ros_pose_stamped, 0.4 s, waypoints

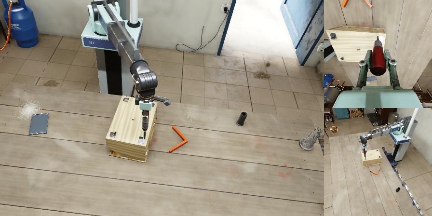R 763 363 341, 0 1 -100, 100 2 0, 31. Base. Camera 1569 442 1339, -66 -1 -75, -10 99 8
pose: {position: {x: 0.7629, y: 0.3632, z: 0.3406}, orientation: {x: -0.699, y: -0.715, z: -0.004, w: 0.006}}
gripper: {position: 0.0312}
base: {forward: 0.0000, left: 0.0000, turn_left: 0.000}

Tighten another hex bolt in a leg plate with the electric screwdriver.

pose: {position: {x: 0.7634, y: 0.3641, z: 0.3320}, orientation: {x: -0.699, y: -0.715, z: -0.003, w: 0.006}}
gripper: {position: 0.0214}
base: {forward: 0.0000, left: -0.0001, turn_left: 0.000}
